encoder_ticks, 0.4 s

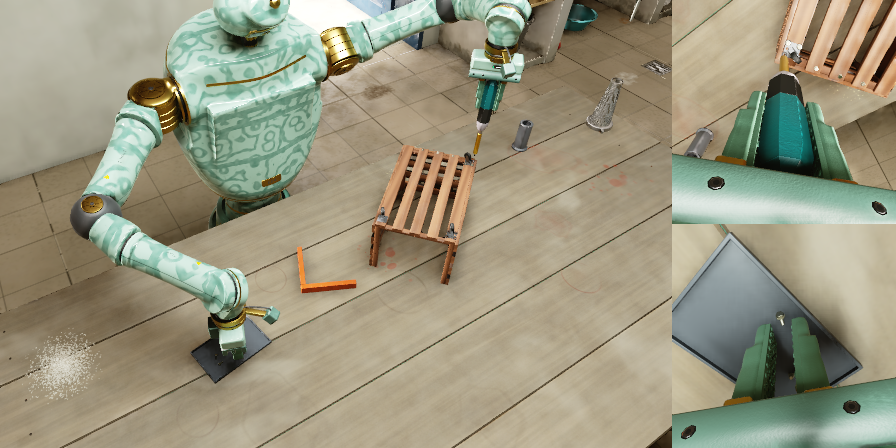R joints 92 46 -94 83 -124 93 -59, 572 -298 22, 0 0 -100, 93 -36 0, 14. L joints 154 68 -120 94 -120 134 -71, 467 433 326, 1 -1 -100, -71 -70 0, 29. Torso joints 226. Base. Camera 1195 -448 1038, -59 37 -72, 53 85 1
3095,2575,983,2995,639,3102,1377,14,3803,2817,679,3116,679,3573,1244,29,226,0,0,2048

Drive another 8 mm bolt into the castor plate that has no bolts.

3089,2572,978,2989,638,3087,1344,9,3793,2824,683,3127,681,3561,1257,0,226,0,0,2048
